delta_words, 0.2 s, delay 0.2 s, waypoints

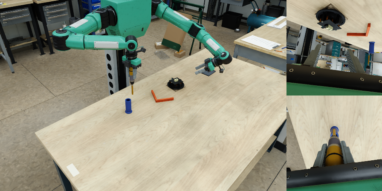R -65 697 1166, 0 100 0, 78 0 -63, 30. L 389 787 1392, -79 58 19, -23 0 -97, 60. Base. Camera 960, 0 59 81, 100 0 0

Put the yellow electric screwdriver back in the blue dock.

R left 28 up 1 near 24 cw 8 close 10 L right 0 tipaway 0 B500499500
